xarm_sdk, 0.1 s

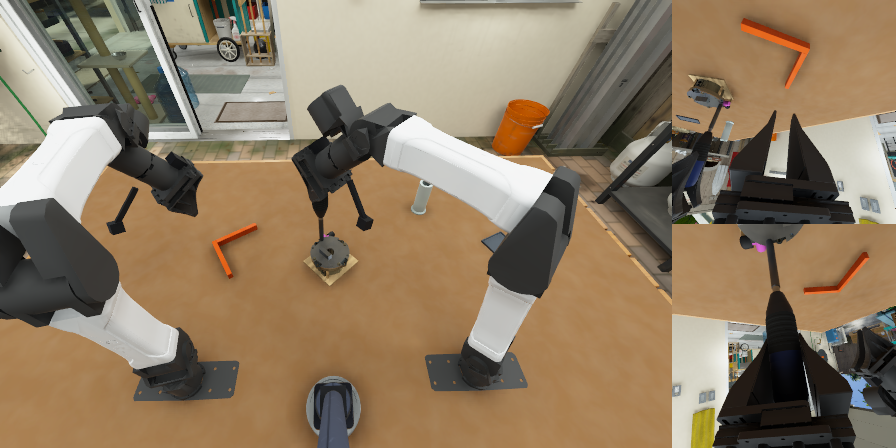R 375 21 983, 47 49 -73, -72 69 0, 37. L 372 322 944, 32 -39 -86, 78 63 1, 21. Camera -82 -2 1403, 66 -2 -75, -3 -100 0
right.set_servo_cartesian([375.4, 21.2, 982.9, 179.6, 43.0, -134.0])
right.set_gripper_position(423)
left.set_servo_cartesian([372.3, 321.8, 944.1, 179.5, 30.1, 128.7])
left.set_gripper_position(233)

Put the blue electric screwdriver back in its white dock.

right.set_servo_cartesian([375.6, 21.4, 984.0, 179.6, 42.9, -134.1])
right.set_gripper_position(310)
left.set_servo_cartesian([372.3, 321.7, 944.1, 179.5, 30.1, 128.8])
